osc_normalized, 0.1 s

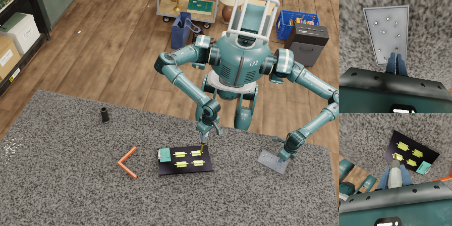R 474 -105 215, 0 0 -100, 83 -56 0, 27. L 406 323 35, 0 0 -100, -82 58 0, 5. Base. Camera 1270 -137 1359, -61 -12 -79, -23 97 3

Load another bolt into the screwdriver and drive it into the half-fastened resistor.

[0.000, 0.000, 0.000, 0.000, 0.000, 0.000, 1.00, -0.001, 0.003, 0.002, 0.000, 0.000, 0.000, 0.86, 0.000, 0.000, 0.000]
